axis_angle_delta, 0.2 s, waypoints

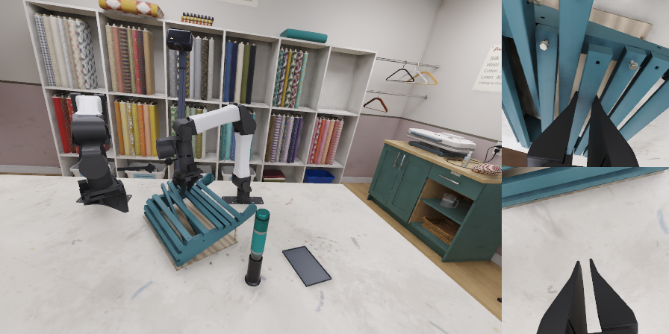R 357 -110 146, 4 11 -99, 86 51 9, 12. L 175 48 110, 22 16 -96, -54 84 1, 19. Camera 990 135 556, -91 18 -37, 15 98 11

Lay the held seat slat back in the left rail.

right position: 0.0 0.0 0.0; rotation: -0.47 0.87 0.17 0.1
left position: 0.0 0.0 -0.1; rotation: 0.95 0.30 0.00 0.3; gripper: 0.8
